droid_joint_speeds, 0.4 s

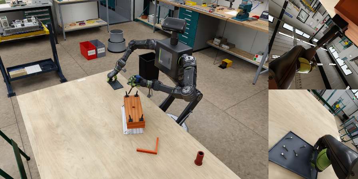R joints 15 73 -41 116 27 -48 59, 436 -351 1, 8 0 -100, 100 -6 8, 1, tips 17 35 106, 18 59 107, 7 43 74, -10 40 66, -21 39 60. L joints 73 48 -105 127 -54 -57 22, 500 72 257, 97 8 24, -6 100 -7, 0, tips 16 -43 124, 17 -53 123, 6 -42 79, -10 -38 76, -23 -36 73. Torso joints 369. Base. Camera 1193 1204 1103, -45 -69 -56, -84 54 2

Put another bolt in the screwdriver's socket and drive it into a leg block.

[0.02, 0.07, -0.05, -0.06, 0.17, 0.22, -0.26, 0.99, 0.000, 0.000, 0.000, 0.000, 0.000, 0.000, 0.000, 0.000, 0.000, 0.000, 0.000, 0.000, 0.000, 0.000, 0.000, 0.00, 0.00, 0.00, 0.00, 0.00, 0.00, 0.00, 1.00, 0.000, 0.000, 0.000, 0.000, 0.000, 0.000, 0.000, 0.000, 0.000, 0.000, 0.000, 0.000, 0.000, 0.000, 0.000, 0.000, 0.000, 0.000, 0.000]
